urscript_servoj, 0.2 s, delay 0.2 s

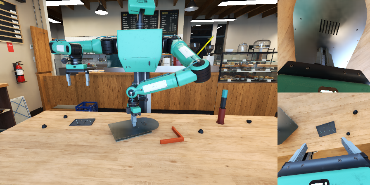R joints 74 88 -82 140 -97 85 -128, 349 -373 282, 0 0 -100, 0 -100 0, 110. L joints 66 15 -110 104 60 -72 -143, 394 -19 41, 0 0 -100, 88 48 0, 7. Torso joints 732. Base. Camera 1146 82 431, -97 -9 -24, -9 100 -1
servoj([1.2960, 1.5366, -1.4385, 2.4382, -1.6871, 1.4864, -2.2352]) # right
rq_move(0) # right
servoj([1.1605, 0.2546, -1.9161, 1.8226, 1.0497, -1.2642, -2.4880]) # left
rq_move(238) # left
set_torso([0.732])
set_base([0.000, 0.000, 0.0000])

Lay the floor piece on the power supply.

servoj([1.2957, 1.5383, -1.4384, 2.4376, -1.6850, 1.4836, -2.2352]) # right
servoj([1.1644, 0.2532, -1.9148, 1.8278, 1.0528, -1.2720, -2.4821]) # left
rq_move(254) # left
set_base([0.000, 0.000, 0.0003])
